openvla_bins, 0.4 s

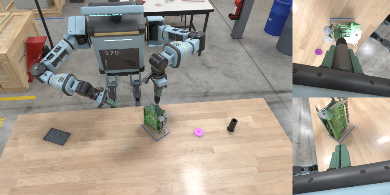R -185 44 1300, 81 45 37, -9 72 -69, 2. L 62 -28 1199, 1 69 72, -42 -65 63, 31. Base. Camera 1191, 0 -69 -72

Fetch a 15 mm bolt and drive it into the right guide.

128 128 128 128 128 128 0 128 128 128 128 128 128 0 128 128 128
